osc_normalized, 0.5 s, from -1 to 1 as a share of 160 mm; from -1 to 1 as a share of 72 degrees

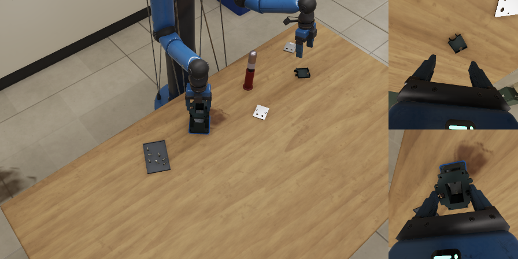R 370 -279 121, 0 0 -100, 68 73 0, 75. L 443 291 156, 21 3 -98, -17 99 0, 80. Base. Camera 1140 -924 1359, -45 37 -81, 63 77 -1

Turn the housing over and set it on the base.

[0.004, 0.004, -0.067, 0.000, 0.000, -0.003, -0.37, 0.000, 0.000, 0.000, 0.000, 0.000, 0.000, -0.70, 0.000, 0.000, 0.000]
